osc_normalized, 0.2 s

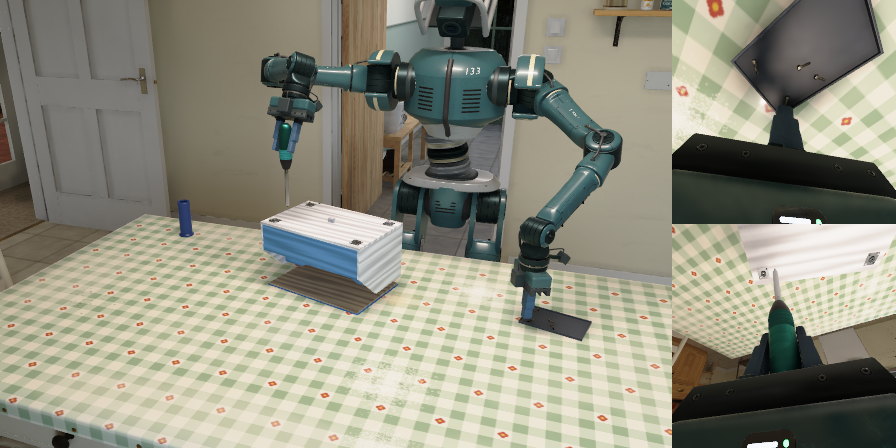R 511 -342 385, 44 -7 -90, 15 99 0, 34. L 509 280 29, 0 0 -100, 90 44 0, 0. Base. Camera 1869 270 757, -88 -31 -36, -33 94 0

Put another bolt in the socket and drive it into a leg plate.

[0.017, -0.092, -0.078, 0.000, 0.000, 0.000, 0.98, 0.000, 0.000, -0.006, 0.000, 0.000, 0.000, 1.00, 0.000, 0.000, 0.000]
